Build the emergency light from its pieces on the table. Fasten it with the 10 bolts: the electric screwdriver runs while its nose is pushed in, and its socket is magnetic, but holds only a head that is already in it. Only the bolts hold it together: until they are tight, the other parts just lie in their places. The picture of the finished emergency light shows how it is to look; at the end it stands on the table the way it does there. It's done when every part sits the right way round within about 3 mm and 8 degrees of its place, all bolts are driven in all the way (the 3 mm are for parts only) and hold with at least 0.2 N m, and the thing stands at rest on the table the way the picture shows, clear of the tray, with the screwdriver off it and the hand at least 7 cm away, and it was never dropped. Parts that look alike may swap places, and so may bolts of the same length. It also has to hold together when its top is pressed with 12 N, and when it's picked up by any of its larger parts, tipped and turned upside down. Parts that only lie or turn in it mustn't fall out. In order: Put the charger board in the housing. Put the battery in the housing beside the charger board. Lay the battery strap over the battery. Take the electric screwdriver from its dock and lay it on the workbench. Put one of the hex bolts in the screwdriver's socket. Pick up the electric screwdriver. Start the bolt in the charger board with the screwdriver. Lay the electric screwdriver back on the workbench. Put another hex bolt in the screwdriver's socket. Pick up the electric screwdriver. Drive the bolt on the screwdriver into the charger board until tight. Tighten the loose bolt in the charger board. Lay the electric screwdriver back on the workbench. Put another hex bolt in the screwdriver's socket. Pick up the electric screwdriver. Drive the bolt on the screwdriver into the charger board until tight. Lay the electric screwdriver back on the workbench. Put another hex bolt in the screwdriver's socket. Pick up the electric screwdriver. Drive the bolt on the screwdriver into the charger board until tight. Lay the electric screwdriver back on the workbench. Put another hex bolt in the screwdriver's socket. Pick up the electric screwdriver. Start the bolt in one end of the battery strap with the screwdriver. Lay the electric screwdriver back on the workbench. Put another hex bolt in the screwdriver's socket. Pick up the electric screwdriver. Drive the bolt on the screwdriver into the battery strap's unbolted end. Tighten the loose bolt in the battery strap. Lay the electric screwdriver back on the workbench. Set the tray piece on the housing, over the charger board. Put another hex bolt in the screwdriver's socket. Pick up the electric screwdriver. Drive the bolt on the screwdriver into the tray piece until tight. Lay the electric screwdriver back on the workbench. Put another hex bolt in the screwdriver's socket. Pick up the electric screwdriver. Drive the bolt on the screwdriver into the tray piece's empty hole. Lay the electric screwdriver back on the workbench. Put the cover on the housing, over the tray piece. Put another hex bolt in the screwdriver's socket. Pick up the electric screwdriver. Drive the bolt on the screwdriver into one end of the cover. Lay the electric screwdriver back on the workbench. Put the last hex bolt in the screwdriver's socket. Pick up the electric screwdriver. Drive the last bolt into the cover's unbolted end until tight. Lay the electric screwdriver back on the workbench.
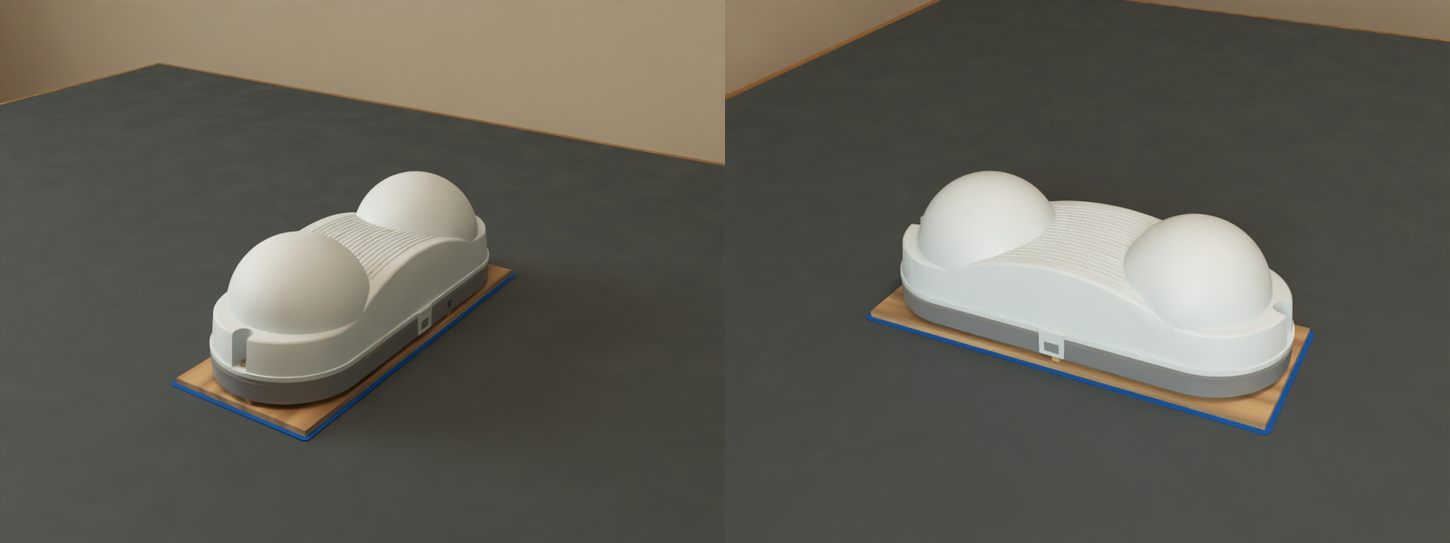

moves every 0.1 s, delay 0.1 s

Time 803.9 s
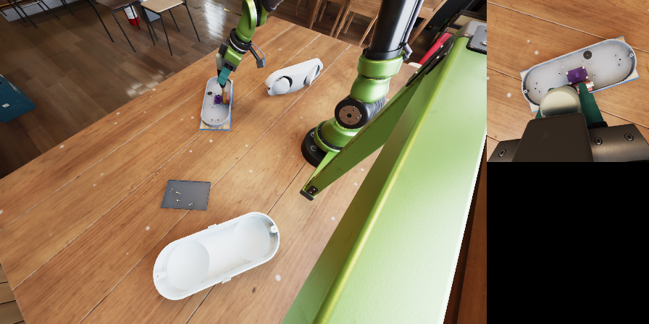C562 R479598392453588509518500598034e560504350

hold
hold
R501504499
hold
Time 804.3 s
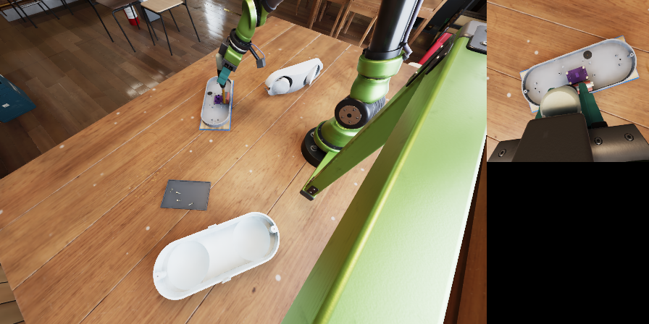C562 R479598392453588509518500598034e560504351

hold
hold
hold
hold
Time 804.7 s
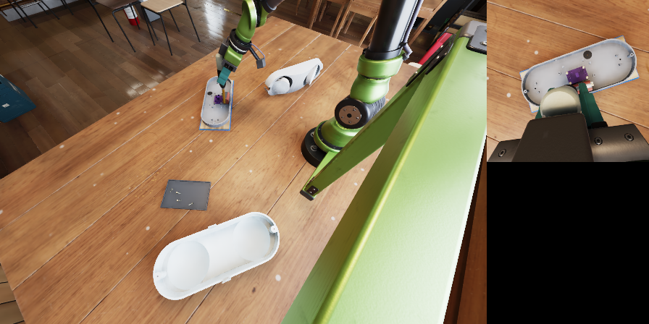C562 R479598392453588509518500598034e560504350

hold
hold
R502504499
hold
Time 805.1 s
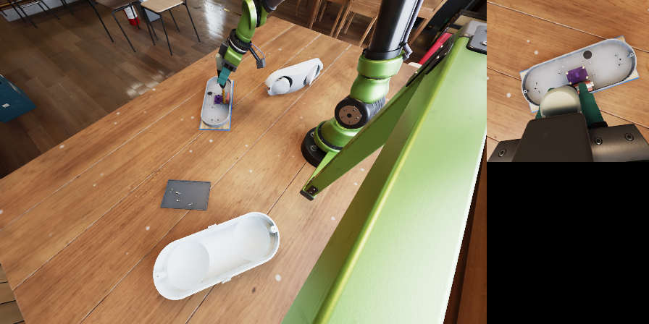C562 R479598392453588509518500598034e560504350

hold
R501503499
hold
hold
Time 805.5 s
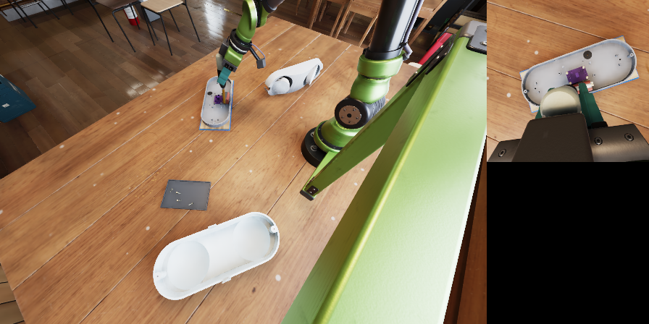C562 R479598392452588509518500598034e560504350

hold
hold
hold
hold
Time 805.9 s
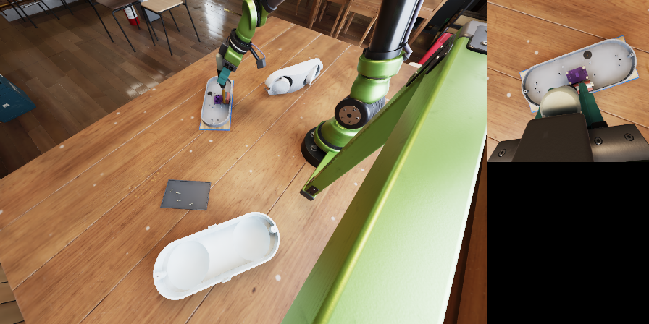C562 R479598392453588509518500598034e560504350

hold
hold
R502503500
R501502500
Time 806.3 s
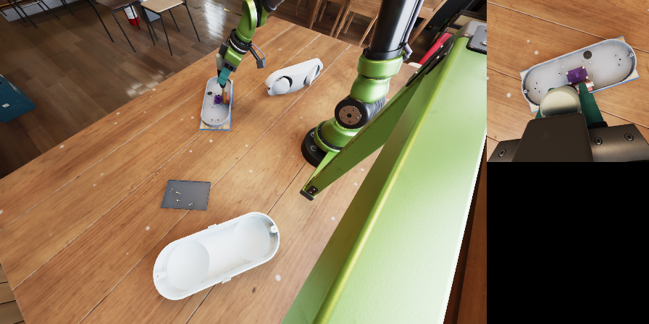C562 R479598392453588509518500598034e560504350

R501500499
R500500499
R500500500
hold
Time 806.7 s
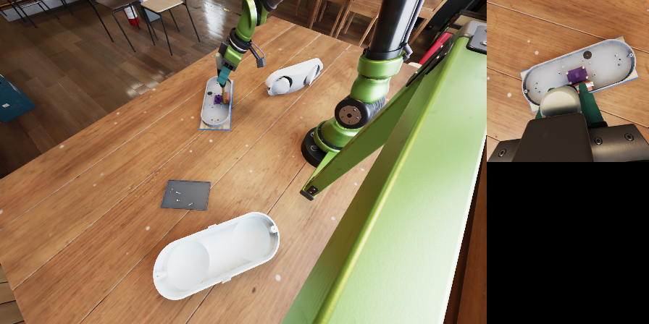C562 R479597392453588509518500598034e560504350

R500501501
R500502501
R500503500
R501504500
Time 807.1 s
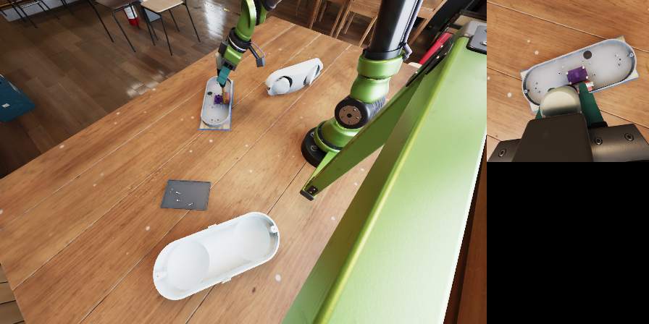C562 R479598392453588508518500598034e560504351

hold
hold
hold
R500503500
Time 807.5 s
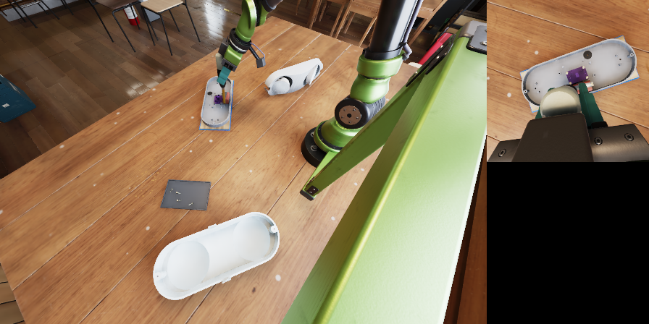C562 R479598392453588508518500598034e560504351

hold
hold
R501503500
hold
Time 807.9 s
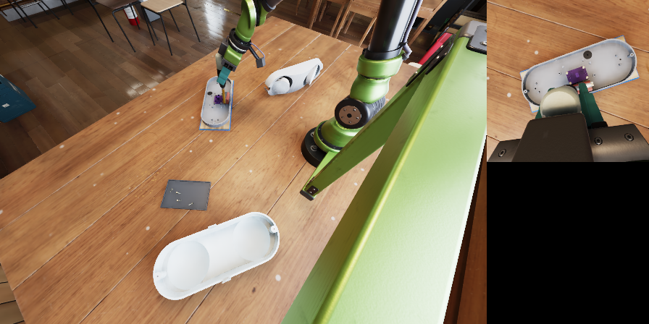C562 R479598392453588508518500598034e560504351

hold
hold
R500503500
R500504500
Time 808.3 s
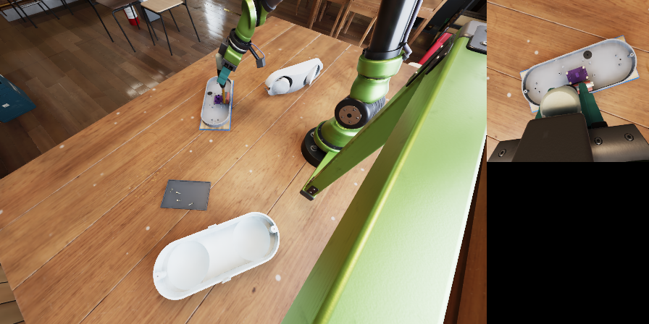C562 R479598392453588508518500598034e560504351

hold
hold
R500504501
hold
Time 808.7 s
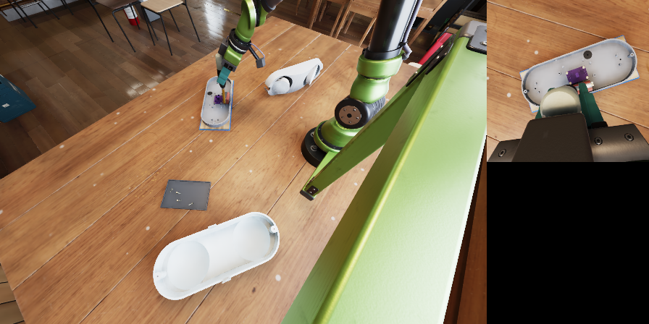C562 R479598392453588508518500598034e559504351

hold
hold
hold
hold
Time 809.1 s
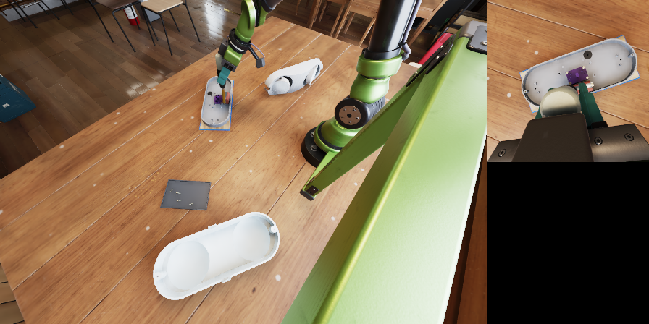C562 R479598392453588508518500598034e559504351

hold
hold
R501503500
hold
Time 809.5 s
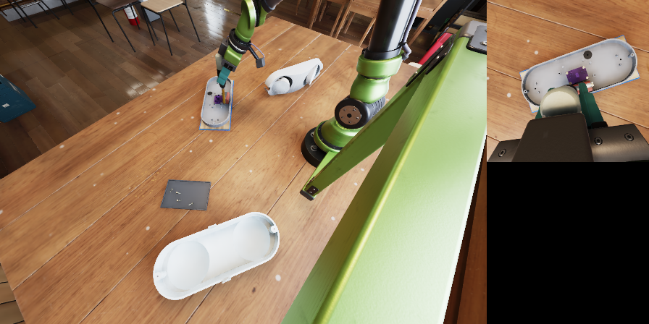C562 R479598392453588508518501598034e559504351

hold
R500503501
hold
hold
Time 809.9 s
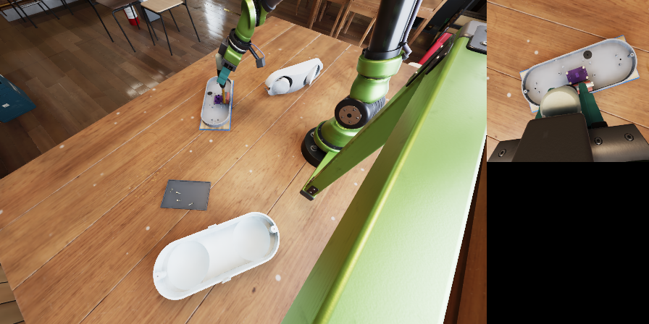C562 R479598392453588508518501598034e559504351

hold
hold
hold
R501502500
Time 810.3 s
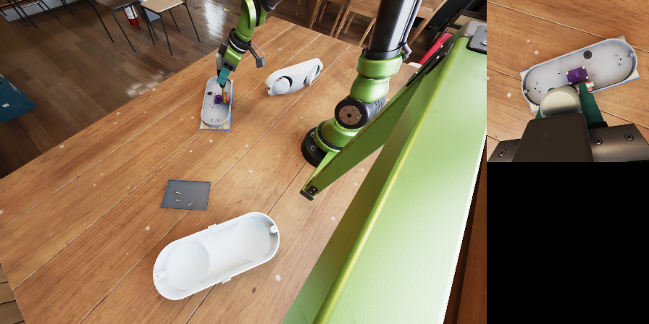C562 R479598392453588508518501598034e559504351

R500501500
R500500500
R500499500
hold
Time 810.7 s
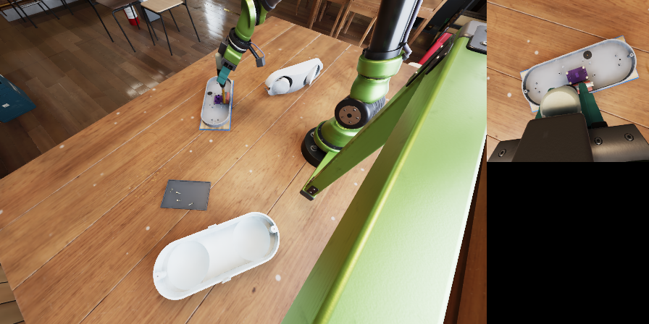C562 R479597392453588508518500598034e560504351

R500501500
R500502500
R500503500
R500504500
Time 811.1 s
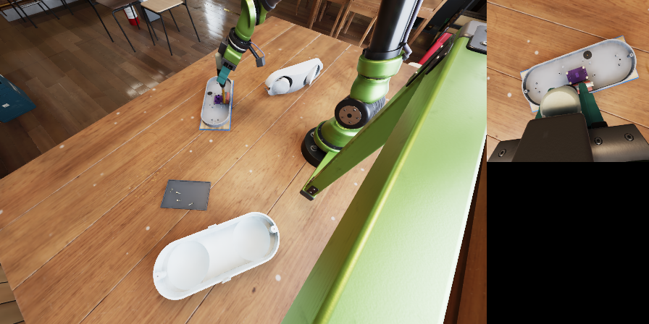C562 R479598392453588508518500598034e560504350

hold
R500503500
hold
hold
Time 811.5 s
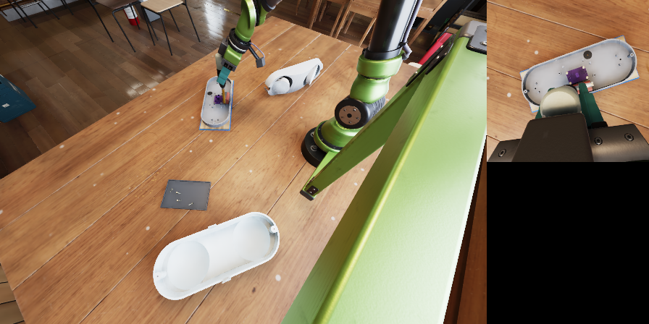C562 R479598392453588508518500598034e559504351

hold
hold
hold
R500503500
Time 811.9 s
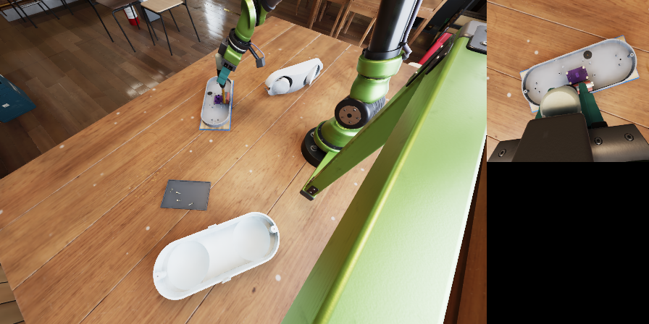C562 R479598392453588508518500598034e559504351

hold
hold
R500503499
hold
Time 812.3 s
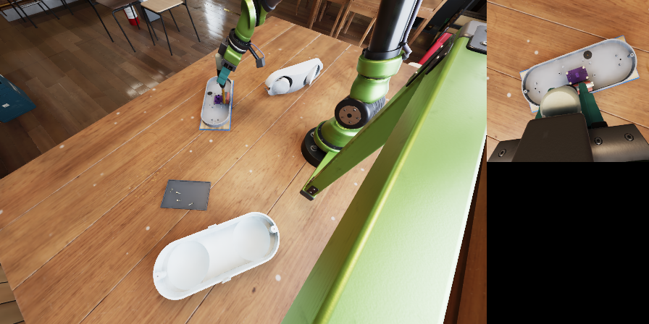C562 R479598392453588508518500598034e559504351

hold
hold
hold
R500504500
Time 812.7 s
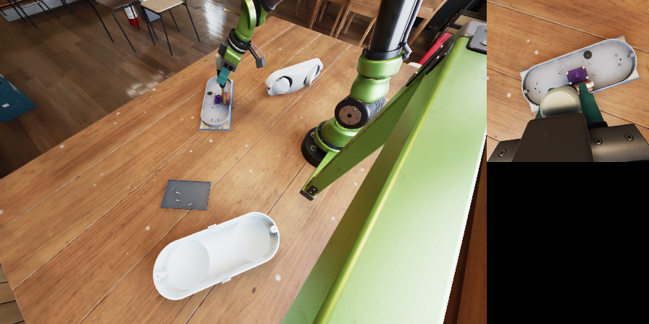C562 R479598392453588509518500598034e559504351

hold
hold
hold
hold
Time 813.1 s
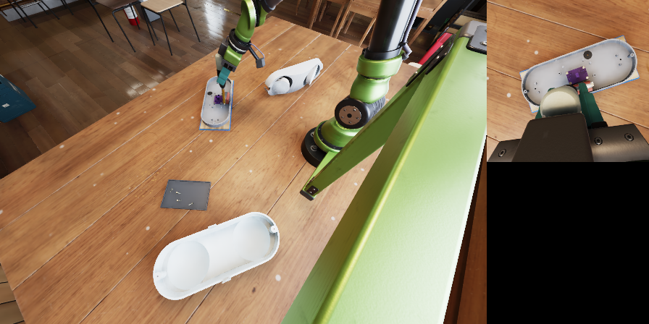C562 R479598392453588508518500598034e559504351

hold
hold
R500503500
R500502500
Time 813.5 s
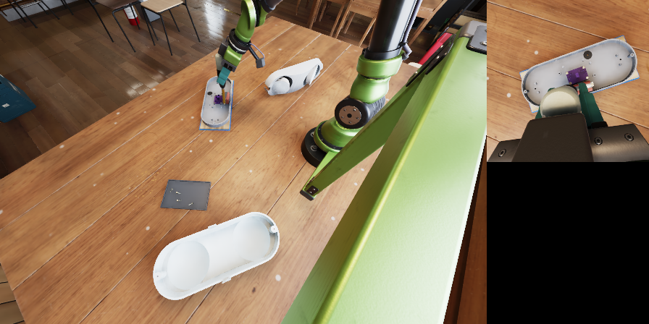C562 R479598392453588508518500598034e559504351

hold
hold
hold
hold
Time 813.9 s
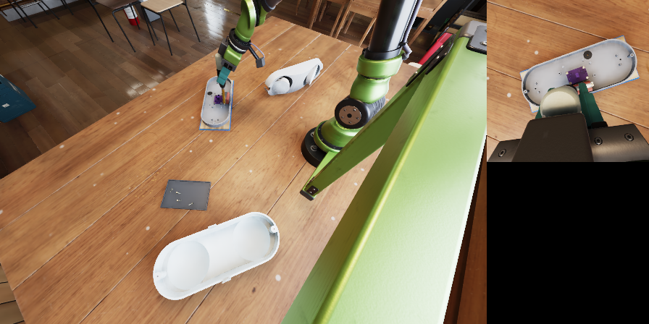C562 R479598392453588508518500598034e559504351

hold
hold
hold
hold
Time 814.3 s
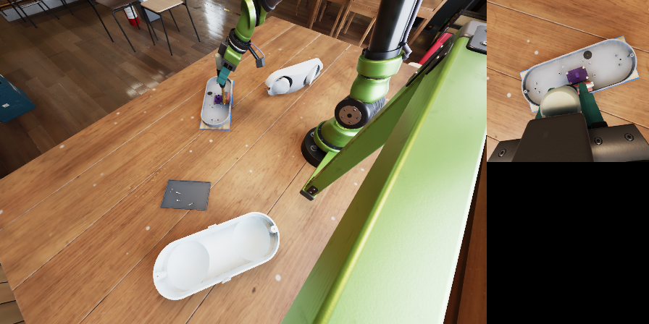C562 R479598392453588508518500598034e559504351

hold
hold
hold
hold
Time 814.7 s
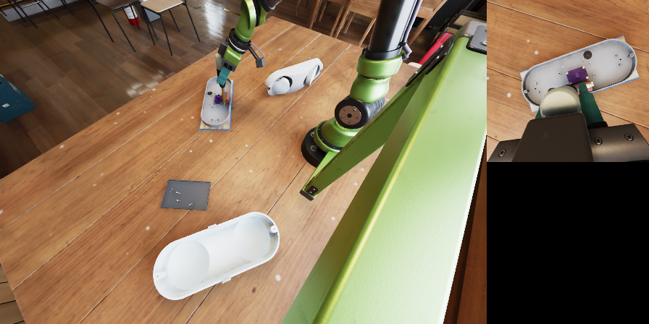C562 R479598392453588508518500598034e559504351

hold
hold
hold
hold
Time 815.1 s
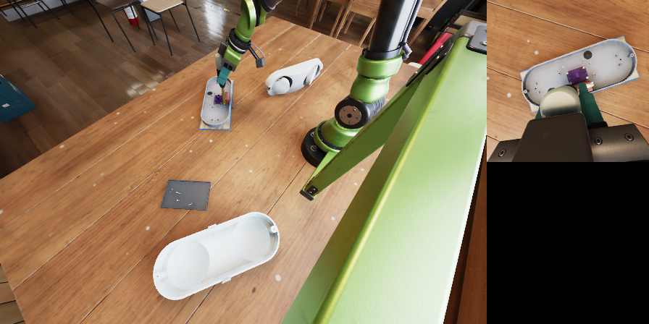C562 R479598392453588508518500598034e559504351

hold
hold
hold
hold
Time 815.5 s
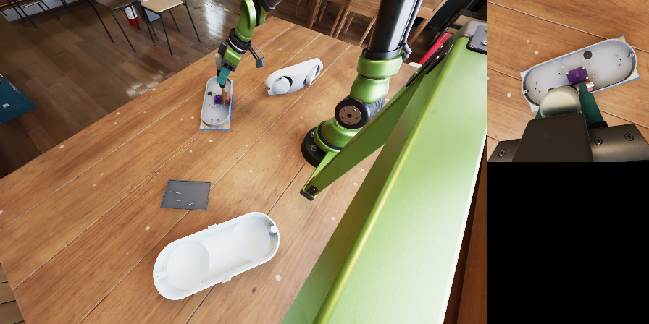C562 R479598392453588508518500598034e559504351

hold
hold
hold
hold
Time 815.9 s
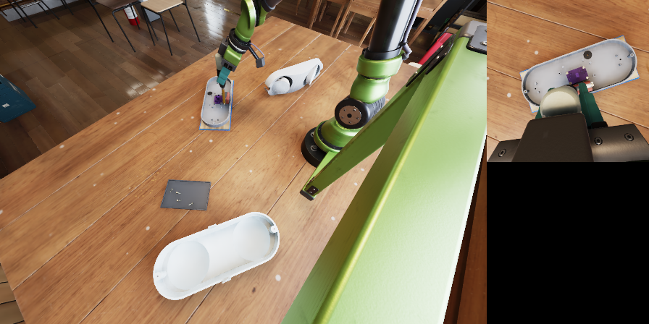C562 R479598392453588508518500598034e559504351

hold
hold
hold
hold
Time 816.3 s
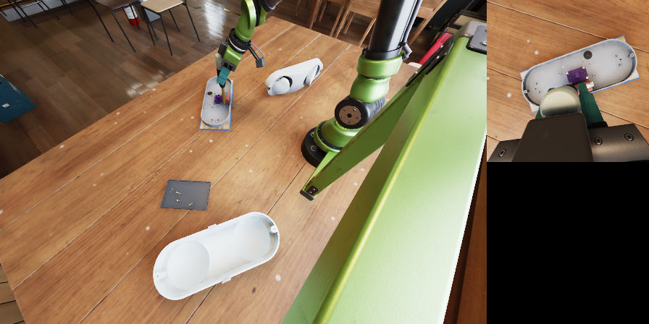C562 R479598392453588508518500598034e559504351

hold
hold
hold
hold
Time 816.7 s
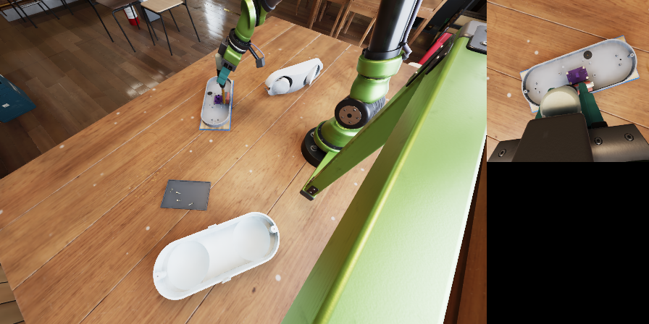C562 R479598392453588508518500598034e559504351

hold
hold
hold
hold
